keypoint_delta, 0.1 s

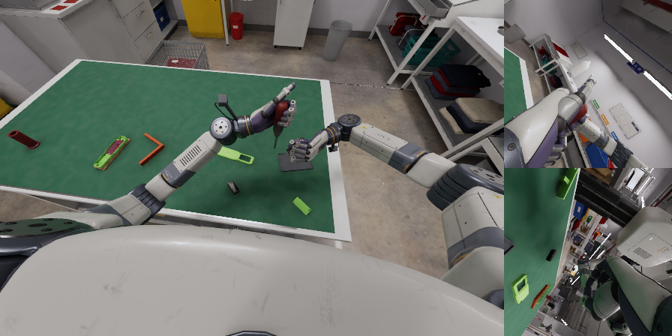R 121 487 362, -94 19 28, -28 3 -96, 0, tips 18 41 106, 19 53 107, 7 45 62, -10 43 56, -22 42 51. L 130 321 348, 86 -21 -47, -46 7 -88, 0, tips 65 -96 79, 21 -39 81, 5 -35 74, -11 -28 64, -28 -42 74. Base. Head 9 60. Camera 658, 0 87 50, 100 0 0

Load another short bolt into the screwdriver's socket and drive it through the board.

R497502501t499511494i503486488m500501501r500500500l500500500 L500499500500501500500501500t500500501i501500495m500499496r500499497l500500499 B500500500 E499500
